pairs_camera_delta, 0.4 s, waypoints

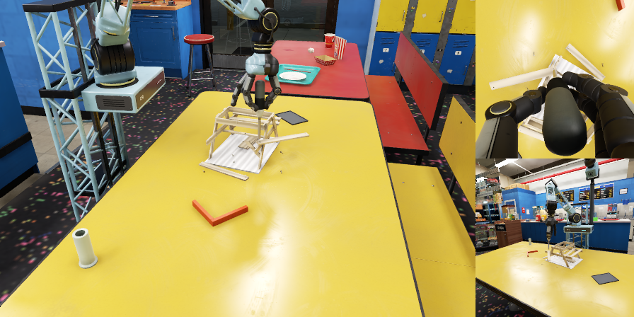R 81 -197 1313, -2 93 37, -100 1 -8, 24, tips 0 -21 175, 30 20 177, 0 26 178, -30 95 176. Base. Camera 729, -1 -87 -49

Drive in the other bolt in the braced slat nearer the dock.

position x=+5 y=+5 z=-10 rotation rx=+3.9 ry=+20.6 rz=+11.2 grip=-15 thumb thumb_x=+0 thumb_y=+23 thumb_z=-10 index index_x=+0 index_y=-19 index_z=-8 middle middle_x=+0 middle_y=-22 middle_z=-8 | base forward=+0 left=+0 turn_left=+0.0
